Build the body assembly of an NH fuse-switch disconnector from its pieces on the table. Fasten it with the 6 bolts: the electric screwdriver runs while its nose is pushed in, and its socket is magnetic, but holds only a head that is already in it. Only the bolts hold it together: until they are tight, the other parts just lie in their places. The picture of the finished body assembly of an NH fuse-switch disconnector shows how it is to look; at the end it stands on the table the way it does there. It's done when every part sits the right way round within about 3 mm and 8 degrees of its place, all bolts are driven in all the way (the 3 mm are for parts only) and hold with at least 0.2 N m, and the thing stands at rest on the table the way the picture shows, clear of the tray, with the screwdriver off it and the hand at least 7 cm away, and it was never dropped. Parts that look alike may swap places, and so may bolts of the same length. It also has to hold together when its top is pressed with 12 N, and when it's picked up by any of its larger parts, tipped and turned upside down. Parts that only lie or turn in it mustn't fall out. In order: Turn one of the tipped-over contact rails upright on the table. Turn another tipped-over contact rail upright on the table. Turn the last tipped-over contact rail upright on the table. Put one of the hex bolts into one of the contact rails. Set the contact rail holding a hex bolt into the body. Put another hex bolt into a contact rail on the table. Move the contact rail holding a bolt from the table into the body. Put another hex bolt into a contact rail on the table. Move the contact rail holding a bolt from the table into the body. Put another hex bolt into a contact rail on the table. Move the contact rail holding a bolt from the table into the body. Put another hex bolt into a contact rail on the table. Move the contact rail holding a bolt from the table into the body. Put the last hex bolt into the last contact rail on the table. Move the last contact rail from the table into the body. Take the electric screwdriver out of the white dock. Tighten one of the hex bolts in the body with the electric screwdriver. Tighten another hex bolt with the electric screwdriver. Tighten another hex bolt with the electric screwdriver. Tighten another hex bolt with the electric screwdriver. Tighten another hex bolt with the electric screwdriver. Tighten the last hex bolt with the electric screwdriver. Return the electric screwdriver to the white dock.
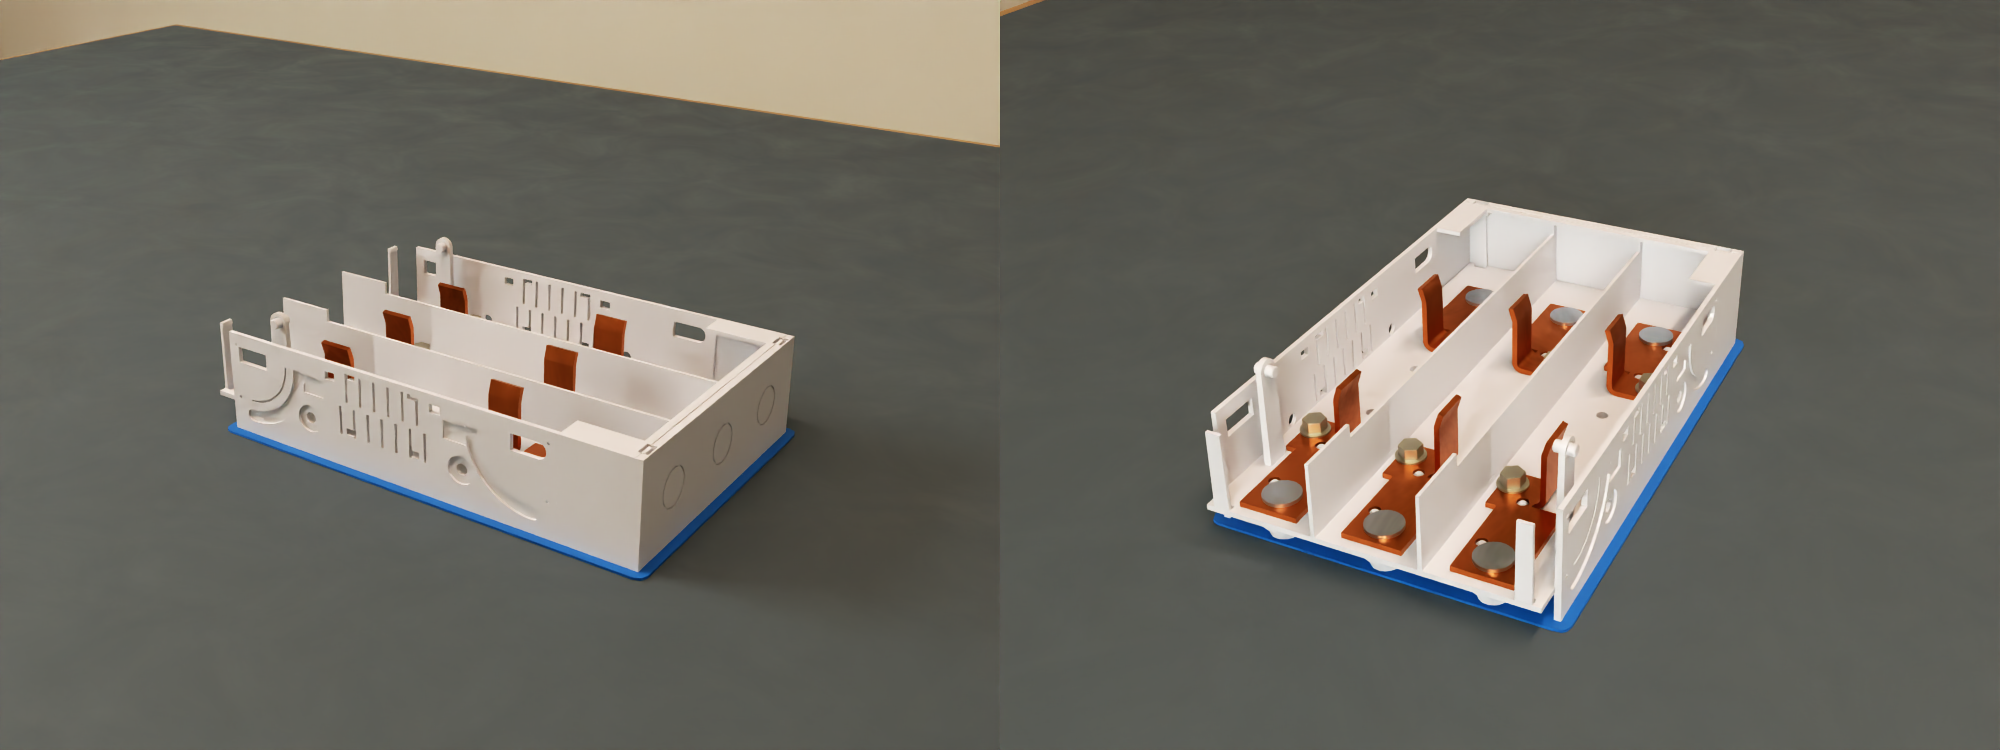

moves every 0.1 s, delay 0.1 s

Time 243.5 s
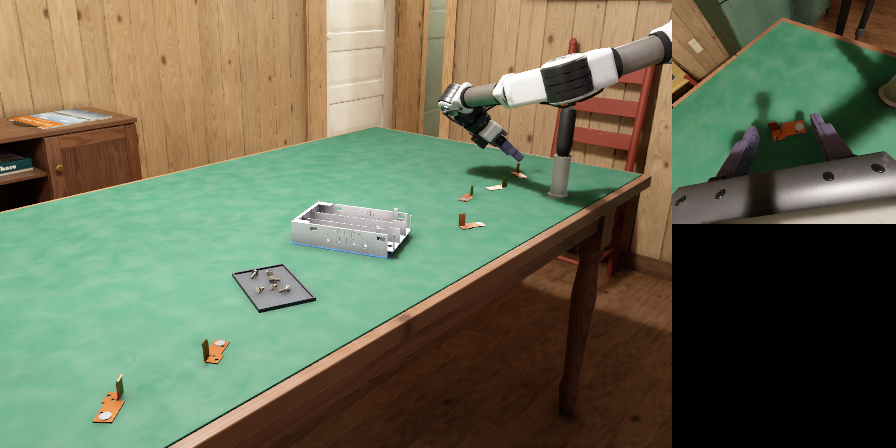C521 R620603654576565510514499401066e618543572

hold
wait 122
R499500498498499501500
R497499495496497502500
R493499489492494504503
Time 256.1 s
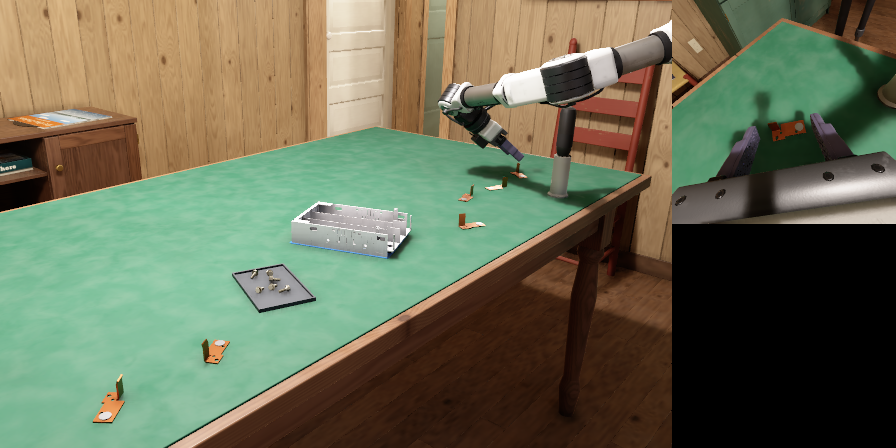C521 R620603654575565510514498401066e618542572

R488499483486489506500
R485498477482485508497
R483497473481483510500
R482497472481481511500
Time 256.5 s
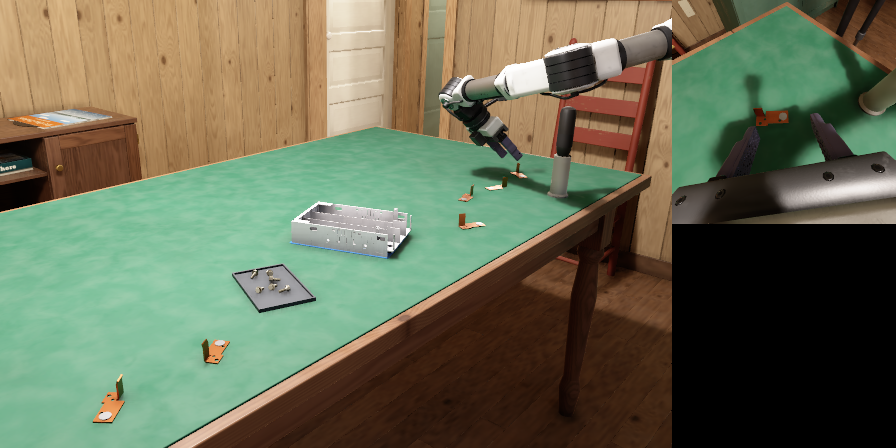C521 R615603647568573508530482406068e617536566

R481497471481480511497
R481496471482479511500
R482497470483478512497
R482497471484478512500
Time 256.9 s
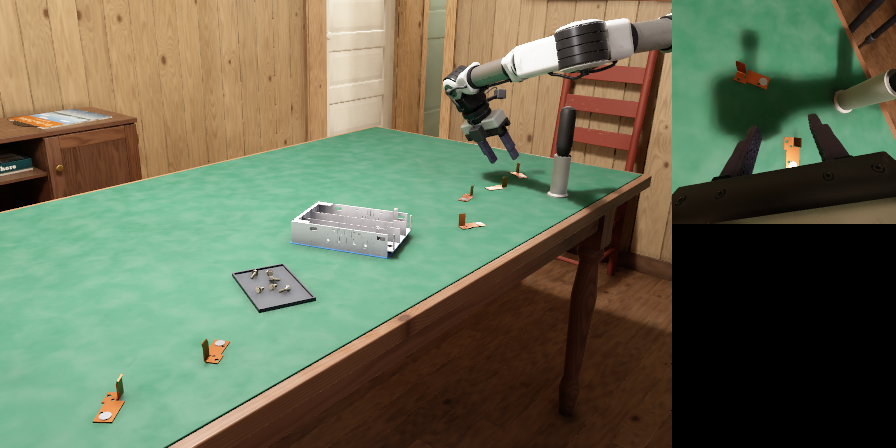C521 R607601634553584504560465428060e618524558

R481497472485477512497
R481497472487477512500
R481497472488476513500
R481496472489476513497
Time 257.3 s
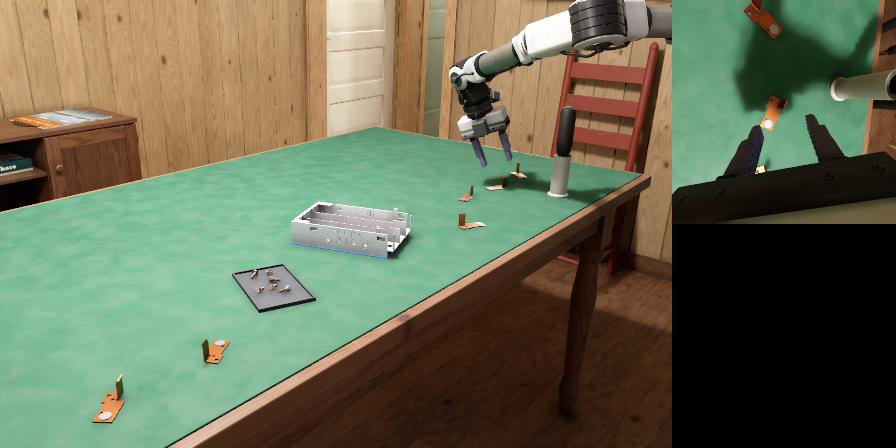C521 R599600622537593499586466461054e621513550

R480495471490476513500
R480495471491475514497
R481494472492475514500
R482494472493475514500
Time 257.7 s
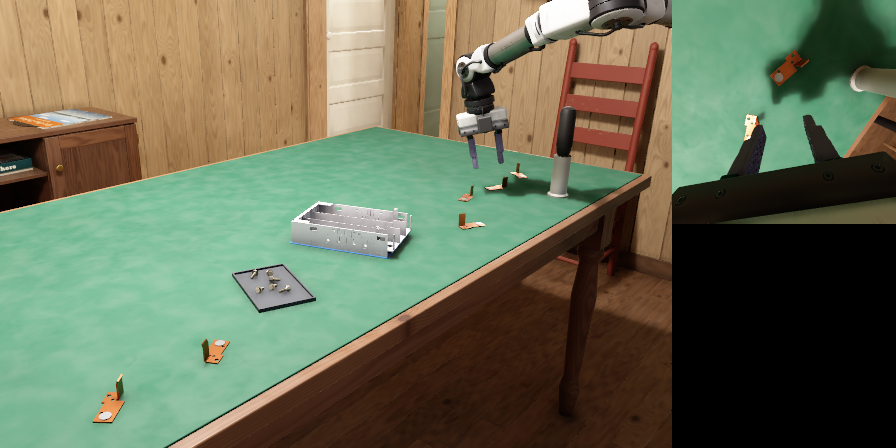C521 R591598609518598495598482500048e625503544

R482495473495474515500
R481495473496474515497
R480494472497475515508
R480494472498475515497e513491487
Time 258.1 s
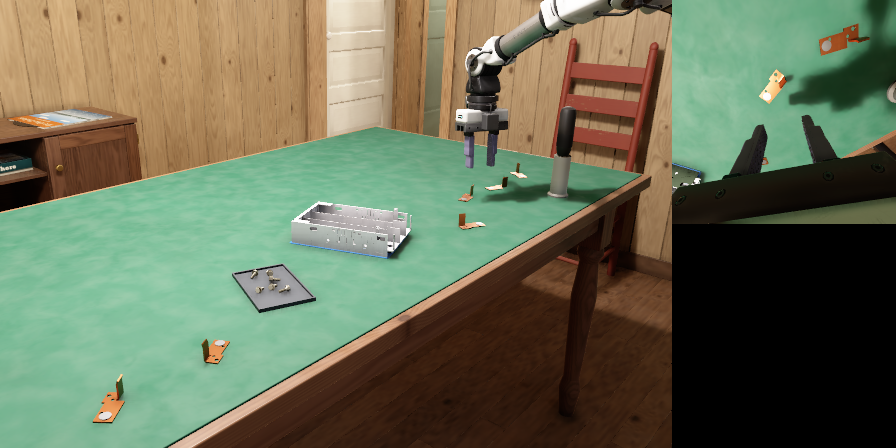C521 R583596597500599490592504538045e630494539

R481496471500474516500e514503480
R481496471501475516500e515509477
R480494471502475517500
R481494471503475517497
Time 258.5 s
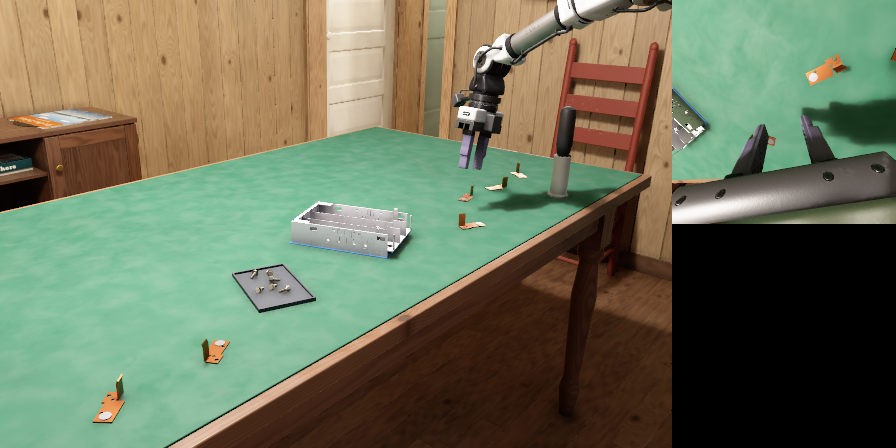C521 R574594585481597486568523569042e636494532

R481493471504476517500
R482494471506476517497
R483494472507477518500
R483494473507478517500
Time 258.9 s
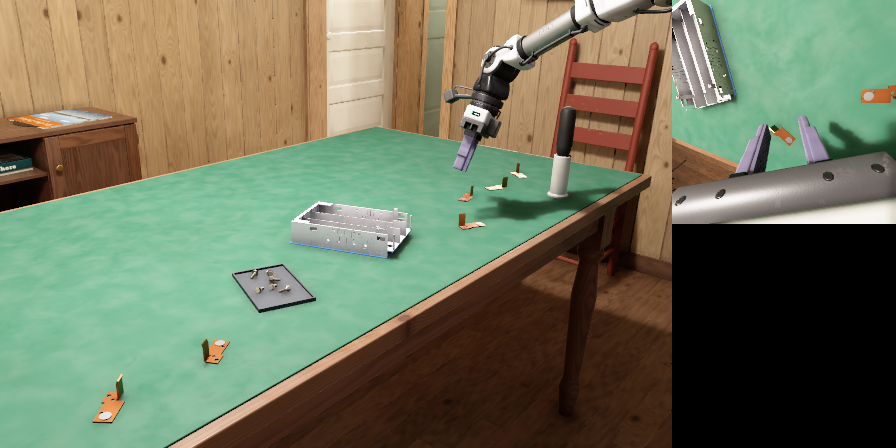C521 R566591573463591481531531590036e642494526

R483494475508480516500
R486496480507484513497
R491497486505490509496
R495498492503495505500
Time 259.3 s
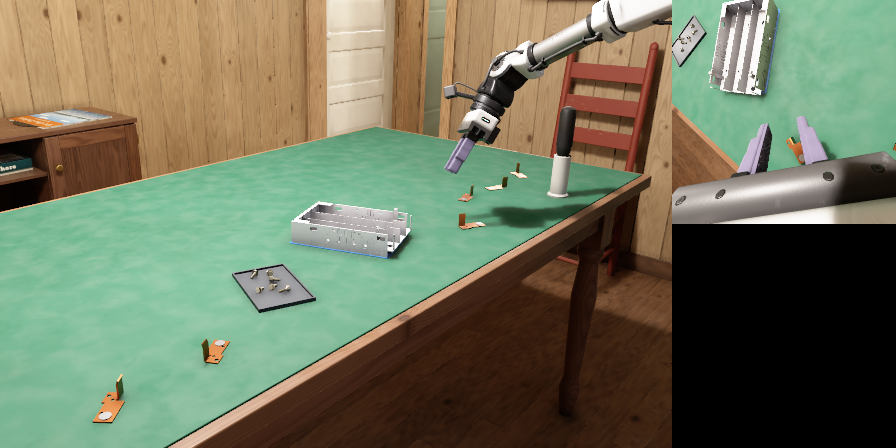C521 R559589562449583478497524597033e648498519

R498499497501498502500
hold
hold
hold
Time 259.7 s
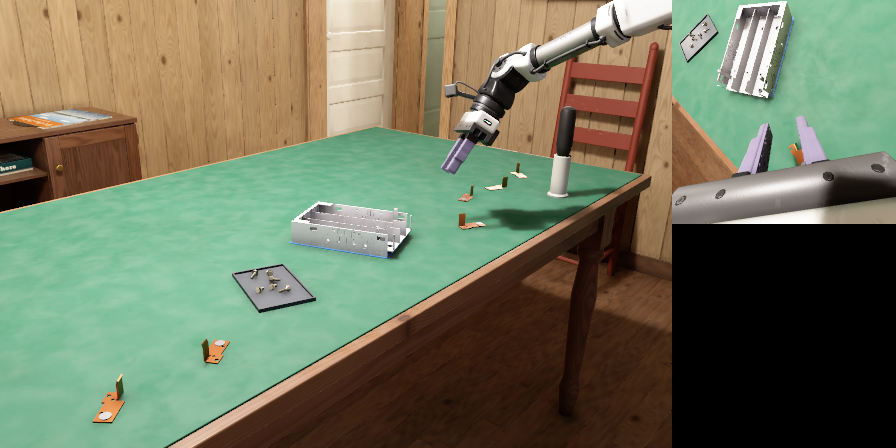C521 R558588560447582478491521597032e649500518

R500500500500500500505
B500501500
B500504500
B500509500
R500501499500500500505 B500514500
R500501499500500500497 B500518500
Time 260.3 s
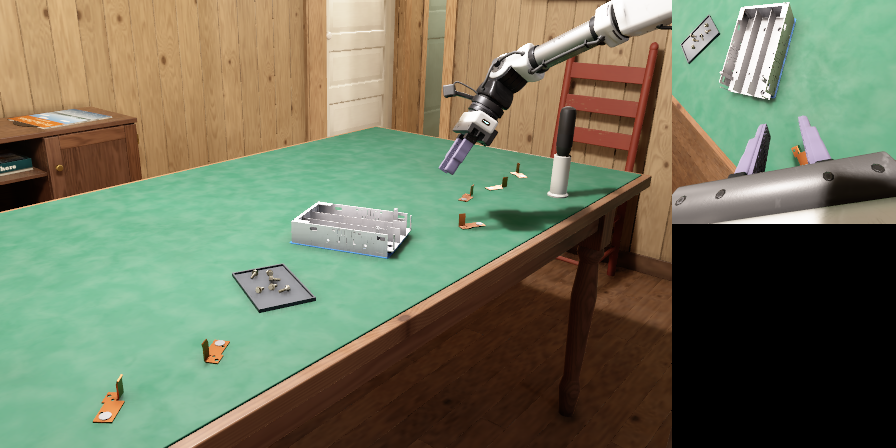C521 R556588558447582478491521597037e648500517

B500522501
B500525501
B500529500
B500532500
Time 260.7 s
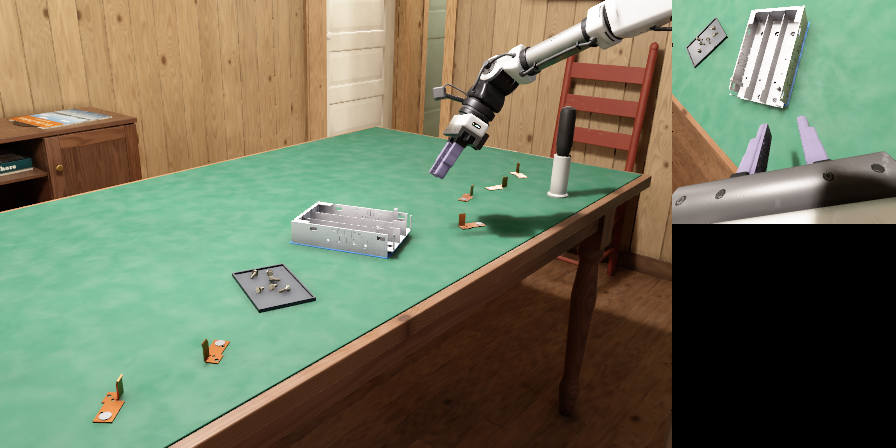C521 R550588551447582478491521597034e642500510

B500535500
B499538501
B499540501
B500541501
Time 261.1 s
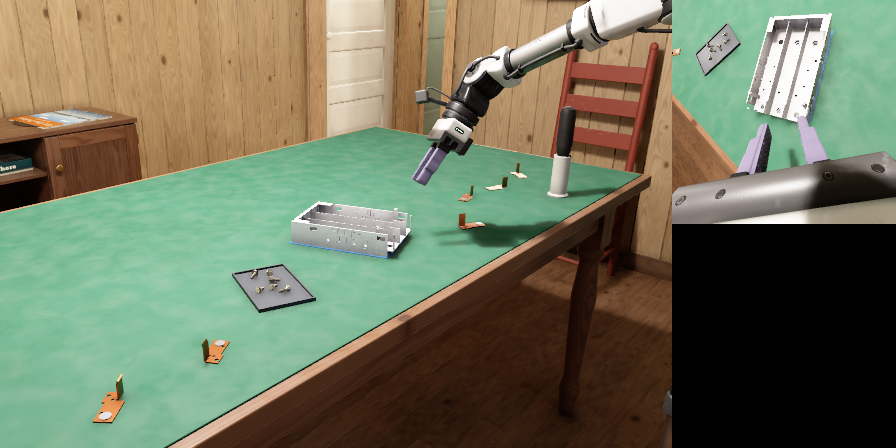C521 R539588539447582478491521597034e631500499

B500542500
B500544500
B500544501
B500544501
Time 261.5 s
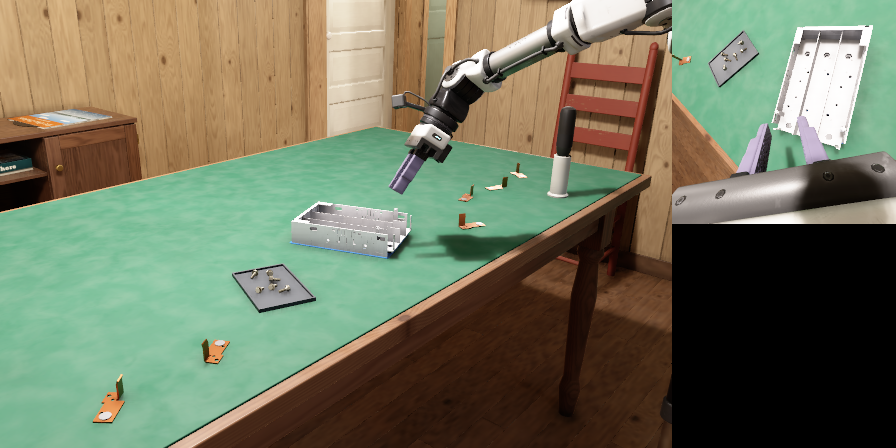C521 R526588525447582478491521597034e619500485

B500543501
B500542500
B499541500
B499539501
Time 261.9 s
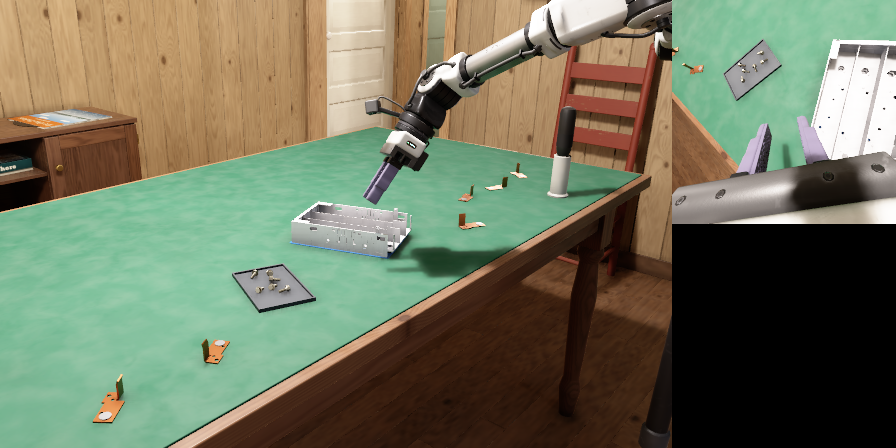C521 R512588509447582477491521597034e603500468

B500537501
B500534500
B500531500
B500527501
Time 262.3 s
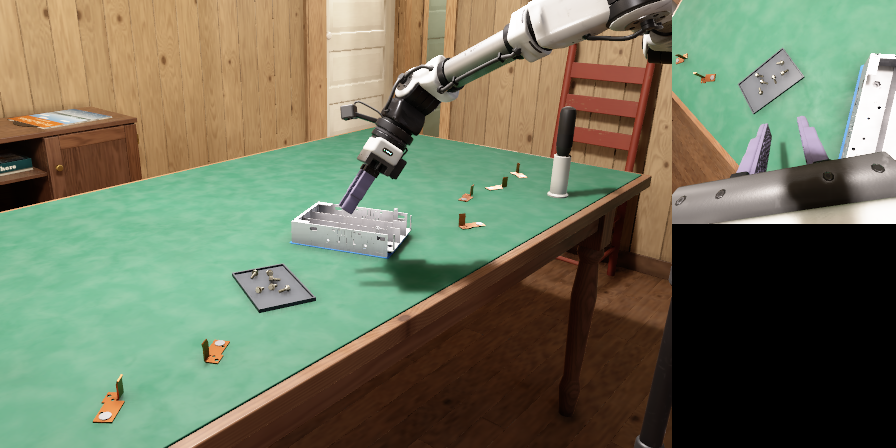C521 R503588499447582477491521597034e596500459

R500499500 B500524501
B500520500
B500516500
B500511500
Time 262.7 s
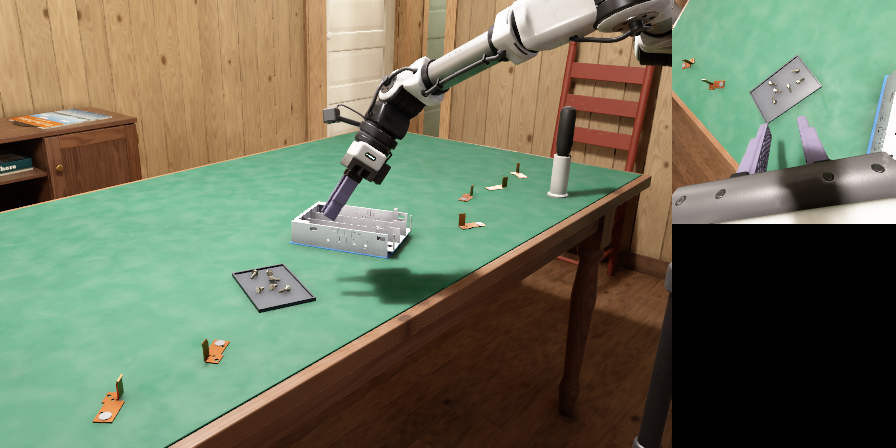C521 R496588491447582477491521597034e588500451

B500507500
hold
hold
hold
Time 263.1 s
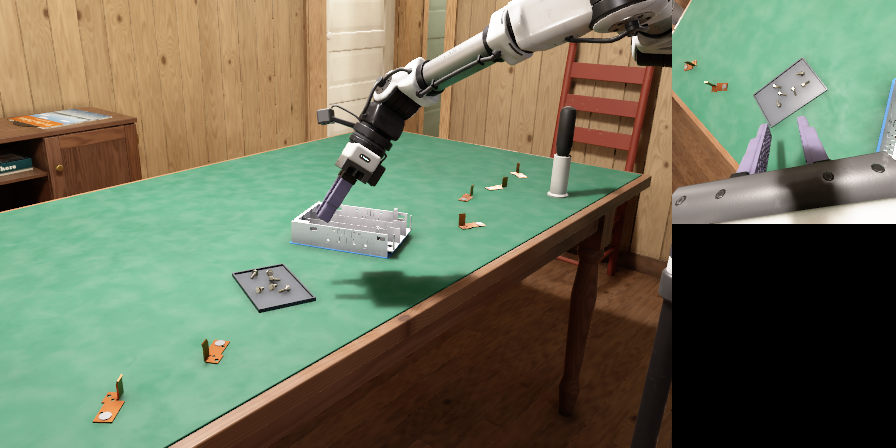C521 R495588489447582477491521597034e586500448

hold
hold
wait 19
R500501500
R497505498501498502500
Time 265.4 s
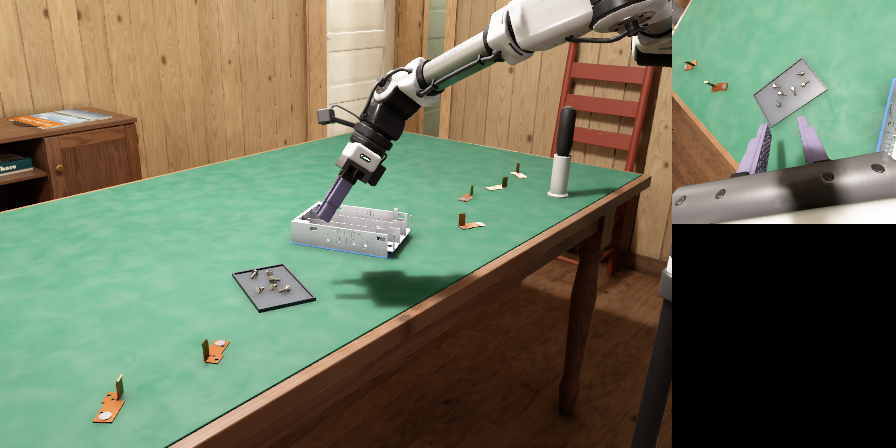C521 R495588490447582477490521597034e586500448

R494512496502496504500
R490522491505492507500
R487530487507489510500
R485534484507488512500
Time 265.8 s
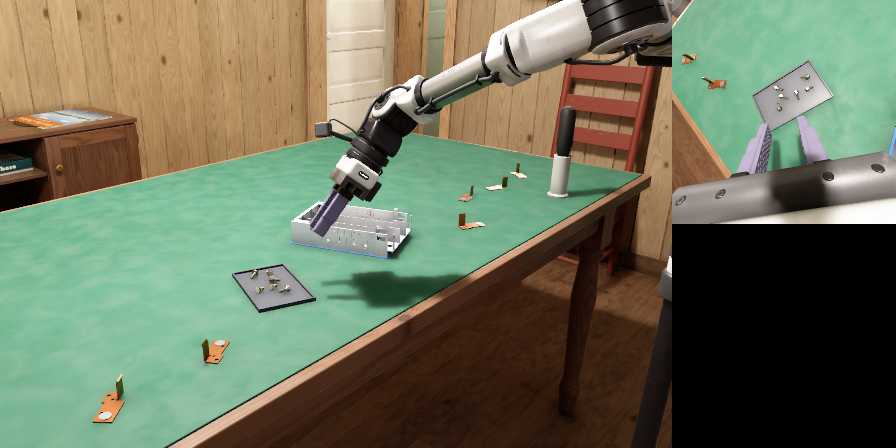C521 R491597486442578476478513597034e586511446

R484533486507489512500
R488525490506492509500
R492515493504495506500
R496506496502497504500
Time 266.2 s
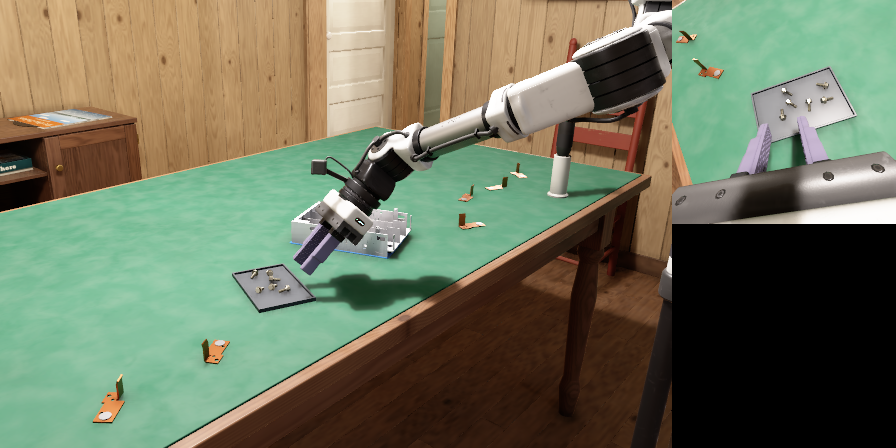C521 R486607481435572475466502594034e587524446

R499502499
hold
hold
R500500500
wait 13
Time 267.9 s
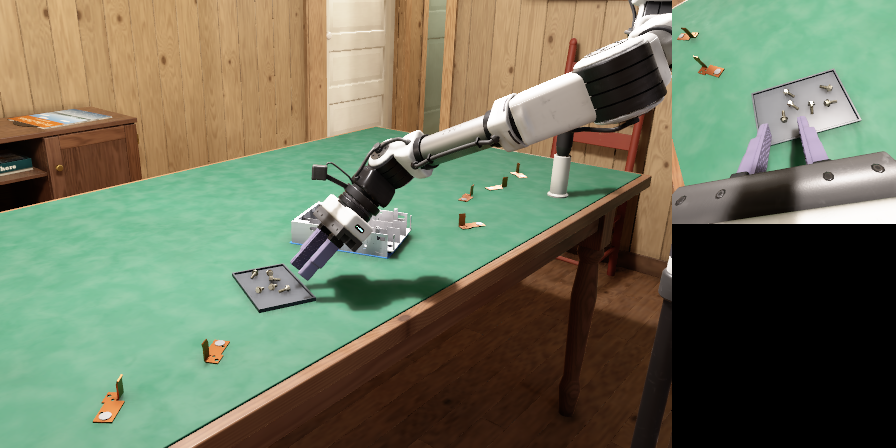C521 R485608481434571475464500593034e588527445

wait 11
R500500500500500500497
R498502499500500500508e497497502
R495505498
R491507496
R490510495
R490509496500500500497
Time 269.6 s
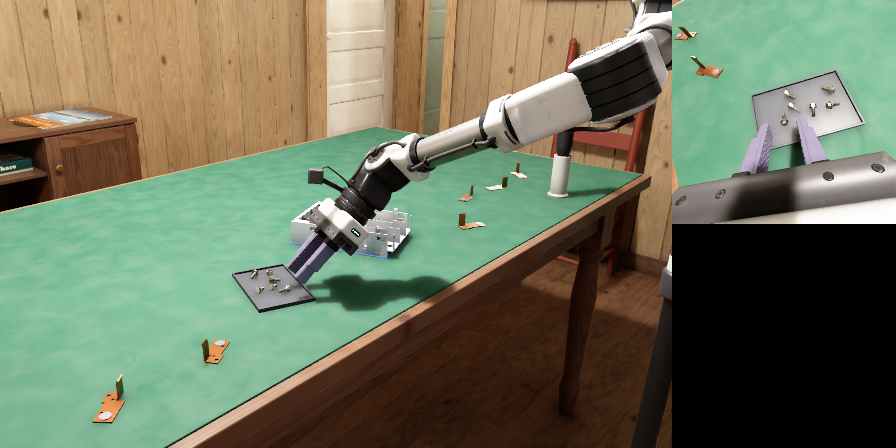C521 R483610480434571474464500593032e587528447

R492508497
R495506498
R497504499500500500497
R498502500
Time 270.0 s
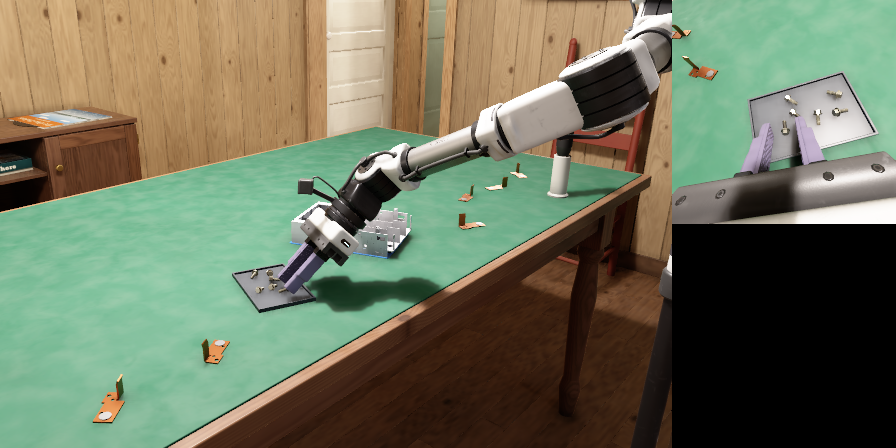C521 R480614478434571474464500593029e585530448

R499501500500500500497
R500500500
R500499500500500500497
hold
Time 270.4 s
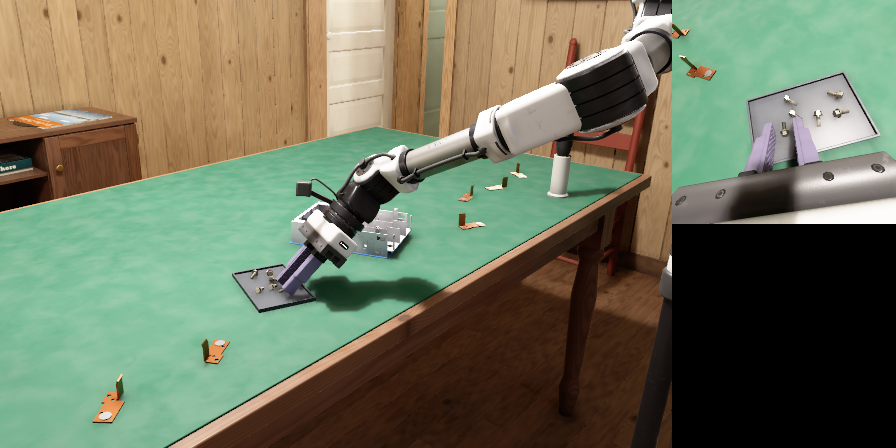C521 R479614478434571475464500593020e585530449

R500500500500500500480
hold
hold
hold
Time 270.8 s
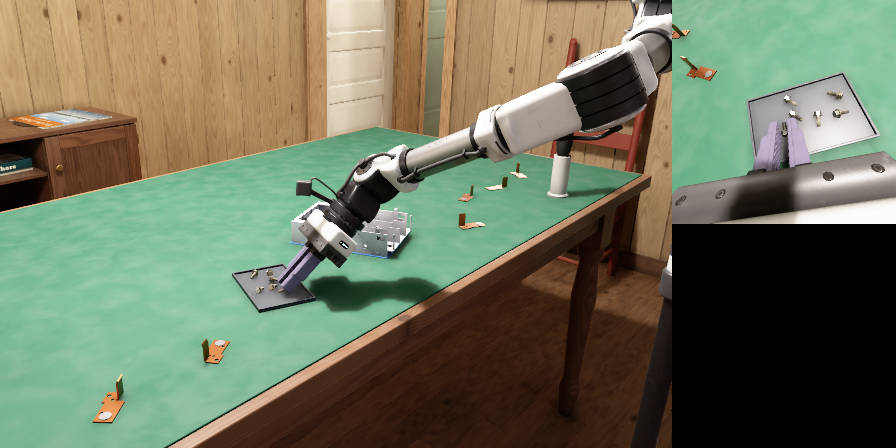C521 R479614478434571474464500593011e585530449

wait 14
R500498500
R501494500
R503486504499501499500
R507479511499502498500
R513475519499502495500
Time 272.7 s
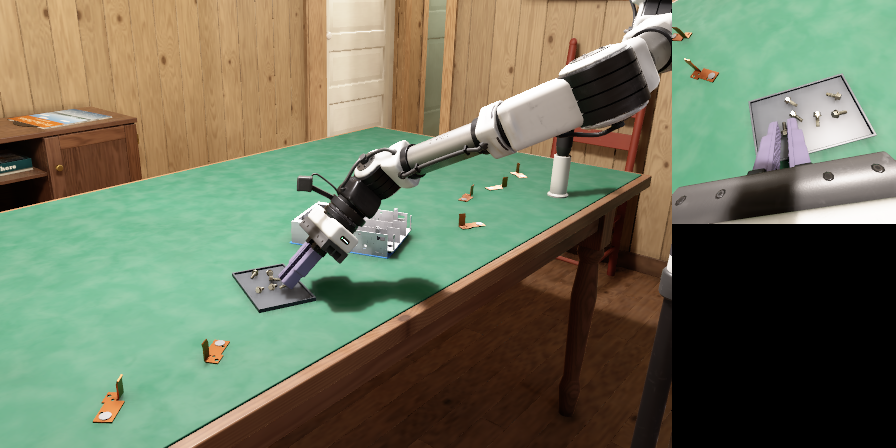C521 R480611479434571475465501593011e585528448

R519473526498503493500e494471502
R523473531497504492500
R526474534497505491500
R526474535497505491500
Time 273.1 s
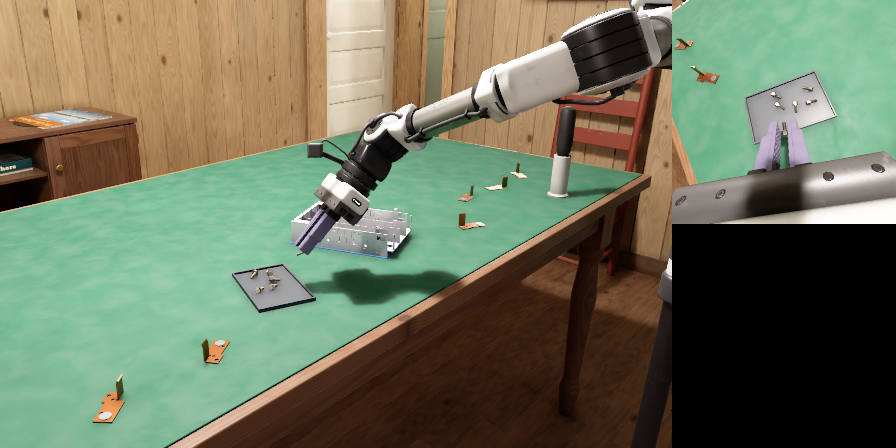C521 R487600489440576475469506595011e584517448

R526477536497505491500e490473510
R526482538498505490500
R528488541498506490500
R529494542498506490500
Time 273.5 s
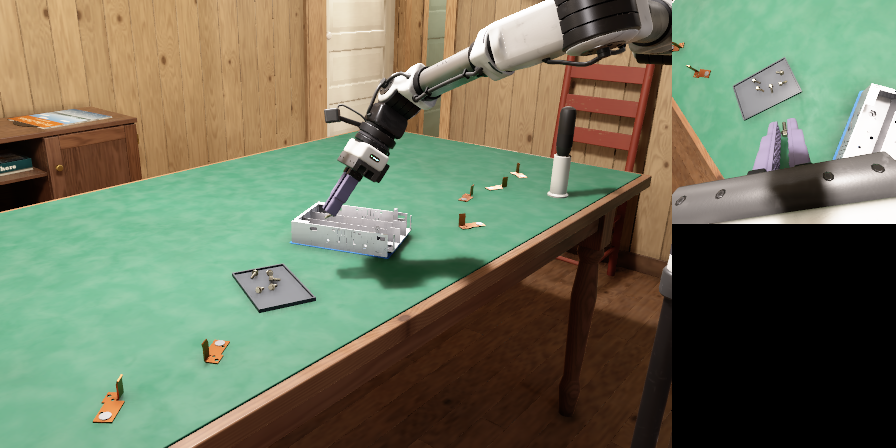C521 R499590505448582477478514597011e580506452

R529498543498507489500
R530501543498507489500
R532502543498507490500
R532502542498507490500
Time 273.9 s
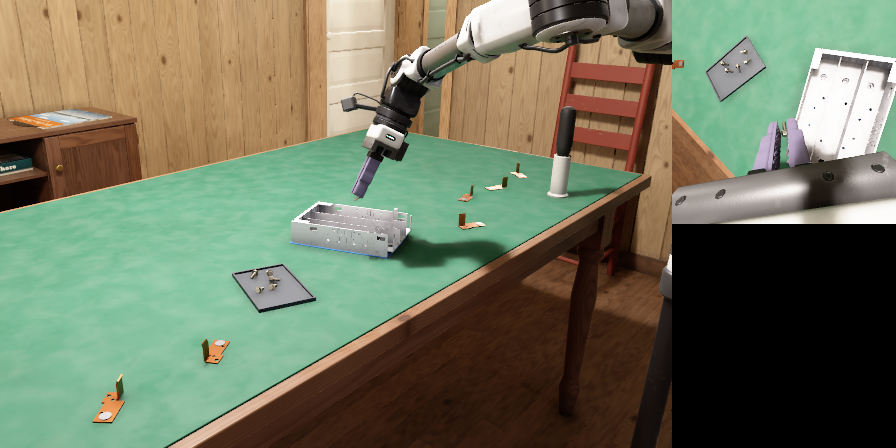C521 R512589523459589479490519598011e573504460

R531501541499507490500
R531501541499507490500
R532502541499507489500
R532502542499507489500
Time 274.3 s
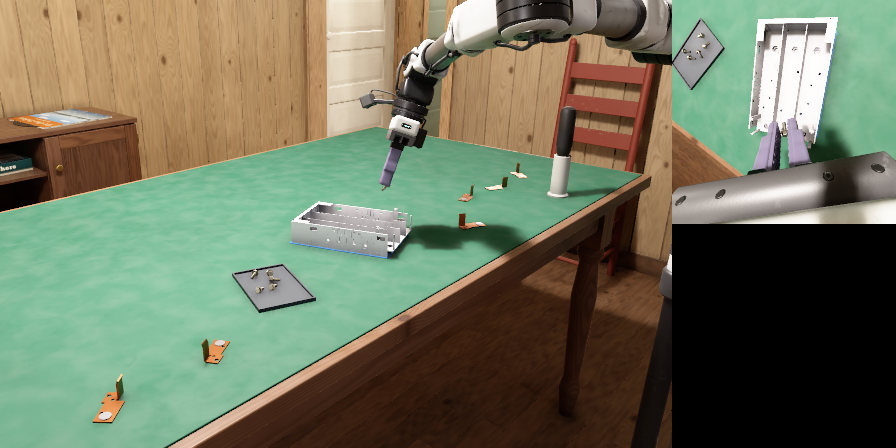C521 R525589541470593480504522597011e565504470

R530501543500508490500
R530500543500508490500
R531500542501507490500
R532500541501507490500
